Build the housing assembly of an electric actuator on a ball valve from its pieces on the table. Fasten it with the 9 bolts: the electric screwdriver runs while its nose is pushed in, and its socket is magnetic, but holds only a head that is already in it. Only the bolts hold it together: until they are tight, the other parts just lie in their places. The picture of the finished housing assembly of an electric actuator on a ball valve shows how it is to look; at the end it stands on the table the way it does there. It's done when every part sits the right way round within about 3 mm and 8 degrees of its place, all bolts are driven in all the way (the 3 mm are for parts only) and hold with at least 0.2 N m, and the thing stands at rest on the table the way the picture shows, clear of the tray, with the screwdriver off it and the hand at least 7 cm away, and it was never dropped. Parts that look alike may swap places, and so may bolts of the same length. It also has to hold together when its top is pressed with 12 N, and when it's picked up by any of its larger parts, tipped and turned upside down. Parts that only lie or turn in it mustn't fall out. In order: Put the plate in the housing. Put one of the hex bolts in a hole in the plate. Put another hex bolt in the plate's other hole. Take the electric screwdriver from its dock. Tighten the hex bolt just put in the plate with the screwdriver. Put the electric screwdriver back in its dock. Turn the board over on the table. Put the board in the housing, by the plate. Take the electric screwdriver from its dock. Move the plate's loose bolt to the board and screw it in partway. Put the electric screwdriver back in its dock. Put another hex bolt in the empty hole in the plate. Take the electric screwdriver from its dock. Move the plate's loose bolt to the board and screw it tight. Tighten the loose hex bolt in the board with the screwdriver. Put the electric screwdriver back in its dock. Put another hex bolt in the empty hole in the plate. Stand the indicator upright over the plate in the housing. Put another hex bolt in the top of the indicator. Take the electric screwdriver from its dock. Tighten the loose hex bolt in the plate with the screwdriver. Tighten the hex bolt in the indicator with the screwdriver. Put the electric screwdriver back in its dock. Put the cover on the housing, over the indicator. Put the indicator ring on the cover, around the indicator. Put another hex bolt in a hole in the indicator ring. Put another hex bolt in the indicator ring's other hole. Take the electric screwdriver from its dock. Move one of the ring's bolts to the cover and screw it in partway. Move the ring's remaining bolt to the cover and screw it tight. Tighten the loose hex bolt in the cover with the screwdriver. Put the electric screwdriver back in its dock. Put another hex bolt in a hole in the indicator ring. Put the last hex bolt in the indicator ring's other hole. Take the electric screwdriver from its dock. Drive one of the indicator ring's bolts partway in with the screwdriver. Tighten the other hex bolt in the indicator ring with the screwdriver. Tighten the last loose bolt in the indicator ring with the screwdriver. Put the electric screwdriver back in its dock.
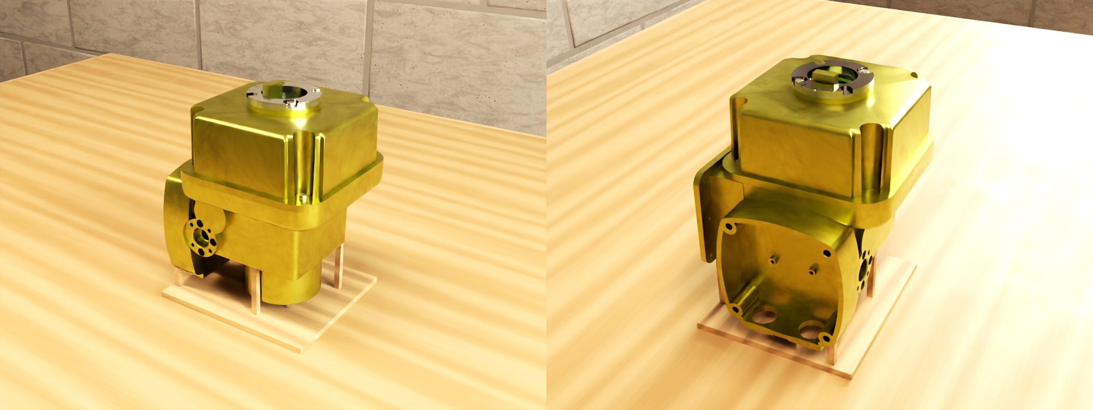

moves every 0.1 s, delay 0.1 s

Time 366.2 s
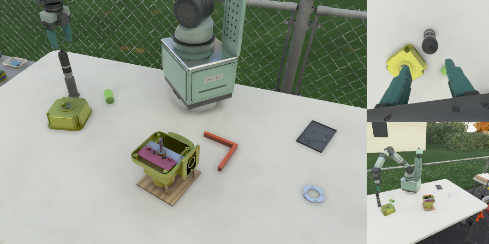C540 R382639534497600502553500585058e450540563

R492514510499504498503
R497512504499502499500
R499507501500501500495
hold
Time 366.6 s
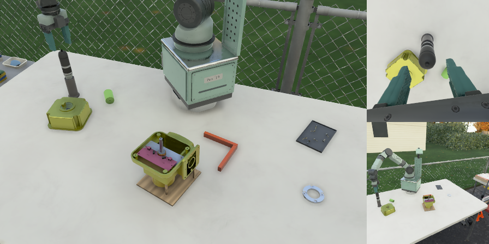C540 R379644538501600500558500582061e445545566

hold
hold
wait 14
R500501500
R499503500
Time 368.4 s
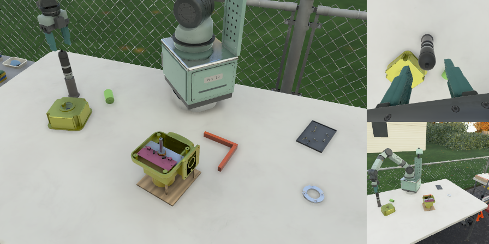C540 R379644538500600500558500581056e445545566

R499507499
R500511499
R500514499
R499517499
